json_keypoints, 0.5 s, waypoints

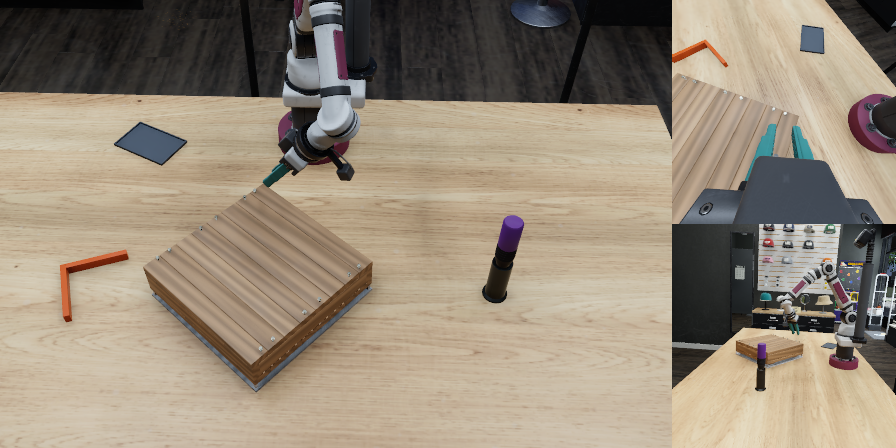R 296 -53 167, -27 -54 -80, -90 43 1, 23. Camera 1241 123 1080, -67 -4 -74, -5 100 -1
{"arm": {"points": [328.6, 11.7, 263.1, 315.2, -62.3, 167.2, 276.9, -43.9, 167.7]}}

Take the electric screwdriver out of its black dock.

{"arm": {"points": [329.4, 109.9, 300.0, 366.4, 52.0, 197.0, 305.7, 43.1, 198.5]}}
